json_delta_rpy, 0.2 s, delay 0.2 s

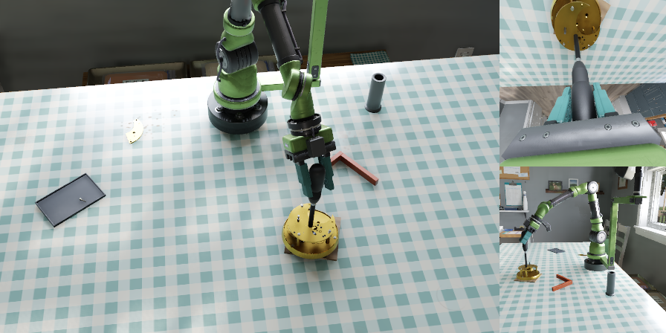R 460 128 979, 55 16 -82, -28 96 0, 39. Camera 1229 -98 1974, -64 7 -76, 11 99 0

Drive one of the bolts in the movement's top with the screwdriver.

{"arm": {"grip": 0.31}}
